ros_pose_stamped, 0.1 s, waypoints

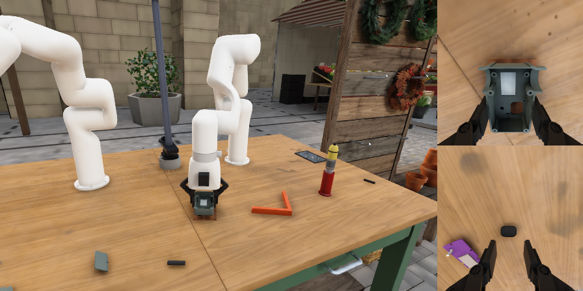R 451 -667 69, 0 0 -100, 95 -31 0, 44. L 410 18 46, -1 0 -100, 39 92 0, 62. Camera 1054 -230 480, -86 39 -33, 41 91 3
right_pose: {position: {x: 0.4511, y: -0.6671, z: 0.0685}, orientation: {x: -0.809, y: -0.588, z: 0.000, w: 0.000}}
right_gripper: {position: 0.0439}
left_pose: {position: {x: 0.4099, y: 0.0181, z: 0.0460}, orientation: {x: -0.201, y: -0.980, z: 0.000, w: 0.003}}
left_gripper: {position: 0.0619}

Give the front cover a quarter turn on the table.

right_pose: {position: {x: 0.4510, y: -0.6672, z: 0.0686}, orientation: {x: -0.809, y: -0.588, z: 0.002, w: 0.000}}
left_pose: {position: {x: 0.4100, y: 0.0181, z: 0.0510}, orientation: {x: -0.188, y: -0.982, z: 0.000, w: 0.003}}
left_gripper: {position: 0.0535}
